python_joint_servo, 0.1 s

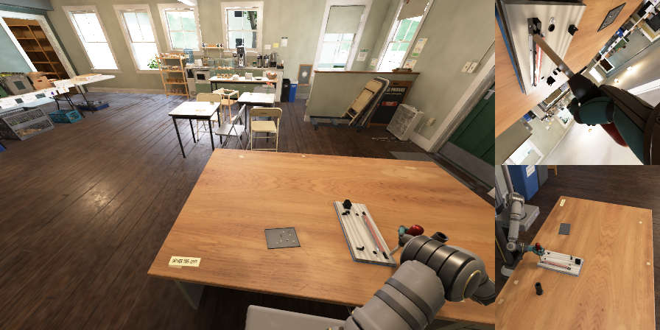R joints 45 57 -27 82 108 92 136, 477 -390 163, 94 -33 -10, 32 94 -11, 0, tips 31 55 86, 17 29 60, 5 28 60. Torso joints 507. Base. Camera 26 169 735, 80 11 -59, 13 -99 0
arm.servo_j([0.782, 0.989, -0.478, 1.424, 1.887, 1.597, 2.381])
arm.gripper.move(0.000)
arm.move_thumb(0.031, 0.055, 0.086)
arm.move_index(0.017, 0.029, 0.060)
arm.move_middle(0.005, 0.028, 0.060)
torso.move(0.507)
base.move(0.000, 0.000, 0.000)

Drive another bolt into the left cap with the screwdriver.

arm.servo_j([0.775, 0.987, -0.476, 1.441, 1.887, 1.594, 2.371])
arm.move_thumb(0.028, 0.063, 0.079)
arm.move_index(0.018, 0.036, 0.042)
arm.move_middle(0.004, 0.040, 0.046)
